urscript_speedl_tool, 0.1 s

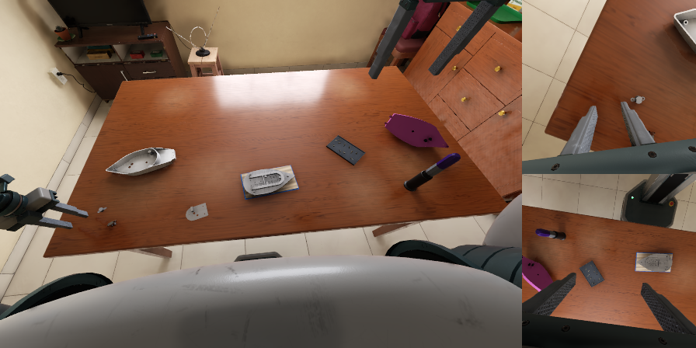R 313 232 397, 0 100 0, -100 0 -10, 128. L -659 656 194, 9 99 7, 75 -12 66, 47. Base. Camera 689, 0 86 50, 100 0 0

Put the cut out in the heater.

speedl(in_tool([0.000, 0.000, 0.000, 0.00, 0.00, 0.00]), a=5) # right
rq_move(0) # right
speedl(in_tool([0.002, 0.054, -0.098, 0.06, 0.01, -0.70]), a=5) # left
rq_move(161) # left
set_base([0.000, 0.000, 0.00])
